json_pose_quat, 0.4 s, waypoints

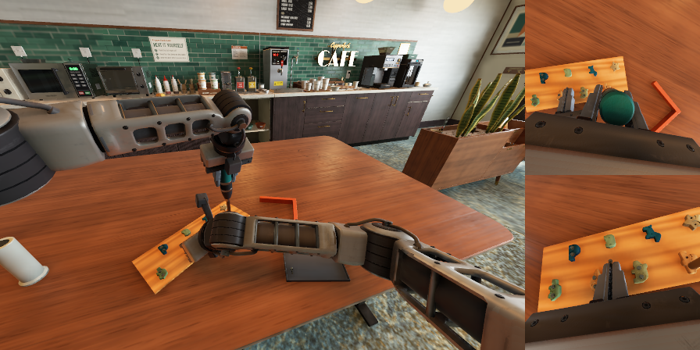R 492 100 23, 56 47 -69, 64 -76 0, 2. L 560 8 169, 39 15 -91, 34 -94 0, 32. Base. Head -10 31. Camera 127 -16 430, 85 -15 -51, -18 -98 0
{"right": {"position": [0.492, 0.100, 0.023], "rotation": [0.134, -0.862, -0.316, -0.372], "gripper": 0.002}, "left": {"position": [0.560, 0.008, 0.169], "rotation": [0.039, -0.962, -0.171, -0.208], "gripper": 0.032}, "base": [0.000, 0.000, 0.000], "head": [-0.181, 0.533]}

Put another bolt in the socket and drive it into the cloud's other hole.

{"right": {"position": [0.492, 0.098, 0.015], "rotation": [0.132, -0.869, -0.315, -0.359], "gripper": 0.005}, "left": {"position": [0.560, 0.008, 0.184], "rotation": [0.039, -0.963, -0.169, -0.207], "gripper": 0.023}, "head": [-0.188, 0.533]}
